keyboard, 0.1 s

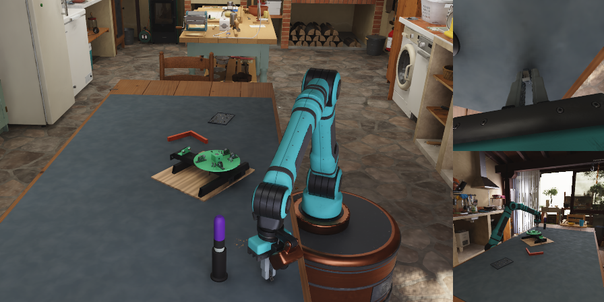R 123 825 978, 2 100 -1, 83 -1 55, 12. Base. Camera 846, 0 43 90, 100 -1 0

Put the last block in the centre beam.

> f3 e1 x6
